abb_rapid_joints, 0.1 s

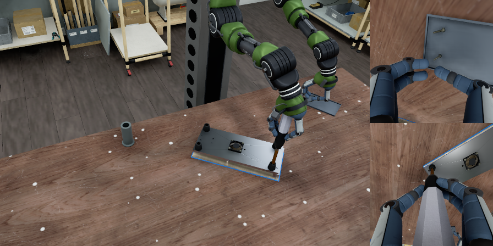R joints 16 24 78 18 -66 152, 664 -359 968, 0 0 -100, -99 -17 0, 19, tips 0 -18 145, 12 17 146, -12 20 146. L joints -18 6 75 -14 -61 -135, 479 83 787, -25 -15 -96, 90 34 -28, 9, tips 0 14 129, 12 -12 131, -12 -13 131. Torso joints 743. Base. Camera 1071 -1044 1683, -59 44 -68, 59 81 2
T_ROB_R: MoveAbsJ [16.2,24.3,77.9,17.9,-65.7,151.9], vmax, fine, tool0;
T_ROB_R: g_MoveTo 18.8;
T_ROB_R: Set_thumb [0.0,-17.6,144.9];
T_ROB_R: Set_index [11.5,17.0,145.6];
T_ROB_R: Set_middle [-11.5,19.6,145.5];
T_ROB_L: MoveAbsJ [-17.9,5.9,74.5,-13.9,-60.8,-135.1], vmax, fine, tool0;
T_ROB_L: g_MoveTo 8.8;
T_ROB_L: Set_thumb [0.0,13.6,129.2];
T_ROB_L: Set_index [11.5,-12.2,130.6];
T_ROB_L: Set_middle [-11.5,-12.6,130.7];
Set_torso [742.6];
Set_base [0.0,0.0,0.0];

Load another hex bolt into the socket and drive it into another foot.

T_ROB_R: MoveAbsJ [16.2,24.3,77.4,18.0,-65.3,151.8], vmax, fine, tool0;
T_ROB_R: g_MoveTo 4.4;
T_ROB_R: Set_thumb [0.0,10.3,131.4];
T_ROB_R: Set_index [11.5,-6.1,134.6];
T_ROB_R: Set_middle [-11.5,-5.2,133.7];
T_ROB_L: g_MoveTo 9.0;
T_ROB_L: Set_thumb [0.0,13.3,129.6];
T_ROB_L: Set_index [11.5,-12.1,130.7];
T_ROB_L: Set_middle [-11.5,-12.7,130.7];
Set_base [0.0,0.2,0.0];
